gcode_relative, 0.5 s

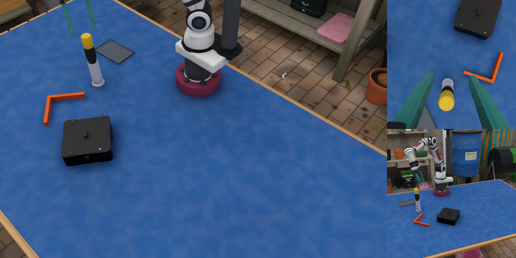R 291 -228 282, 13 28 -95, 90 -43 0, 56. Camera 776 697 961, -47 -44 -77, -68 73 0

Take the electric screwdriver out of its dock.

G91 G1 X-23.2 Y-38.5 Z-34.3 A-16.9 B6.5 C19.2 S61.0
